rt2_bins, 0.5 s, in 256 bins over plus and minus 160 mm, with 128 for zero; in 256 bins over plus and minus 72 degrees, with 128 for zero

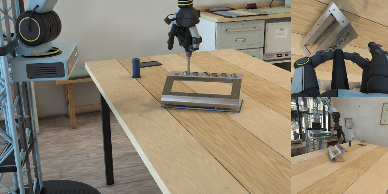R 651 67 221, 7 11 -99, -43 90 7, 21, tips 0 -26 157, 30 95 177, 0 19 159, -30 95 176. Camera 409 -1680 579, 3 95 -31, 100 -4 -3

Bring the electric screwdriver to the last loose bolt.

0 128 129 133 128 128 128 244 128 128 128 128 128 128 128 128 128 128 128 128
